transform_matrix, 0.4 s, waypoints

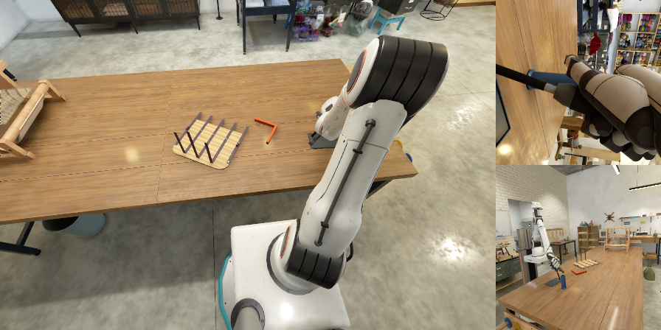R 634 -377 126, 17 -80 -58, 99 12 12, 0, tips 92 136 113, 31 50 90, 8 53 78, -17 55 72, -41 64 74. Base. Camera 10 147 789, 53 -6 -85, -12 -99 0
matrix: 0.027 0.986 0.165 0.634 0.591 0.117 -0.798 -0.377 -0.806 0.119 -0.580 0.126; gripper: 0.000; thumb: 0.092 0.136 0.113; index: 0.031 0.050 0.090; middle: 0.008 0.053 0.078; ring: -0.017 0.055 0.072; little: -0.041 0.064 0.074
base: 0.000 0.000 0.000

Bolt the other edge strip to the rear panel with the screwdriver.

matrix: 0.062 0.973 0.223 0.629 0.888 0.048 -0.457 -0.419 -0.455 0.226 -0.861 0.063; thumb: 0.092 0.136 0.112; index: 0.031 0.051 0.088; middle: 0.007 0.055 0.078; ring: -0.017 0.057 0.071
